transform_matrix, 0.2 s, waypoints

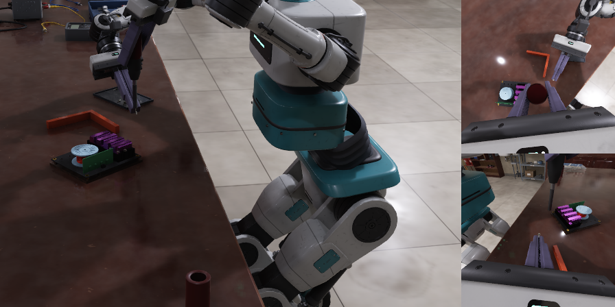R 435 -105 59, -25 79 -56, 97 21 -12, 2. L 451 -18 218, 32 -28 -90, -66 -75 0, 37. Base. Camera 589 1675 758, -20 -88 -42, -98 21 4
right matrix: -0.022 0.969 -0.246 0.435 0.578 0.213 0.788 -0.105 0.816 -0.125 -0.565 0.059; gripper: 0.002
left matrix: 0.682 -0.657 0.320 0.451 -0.593 -0.753 -0.283 -0.018 0.428 0.003 -0.904 0.218; gripper: 0.037
base: 0.000 0.000 0.000

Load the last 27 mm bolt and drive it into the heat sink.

right matrix: -0.082 0.969 -0.233 0.443 0.334 0.247 0.910 -0.028 0.939 -0.003 -0.344 0.058; gripper: 0.000
left matrix: 0.687 -0.651 0.323 0.451 -0.587 -0.759 -0.280 -0.018 0.428 0.002 -0.904 0.220; gripper: 0.026
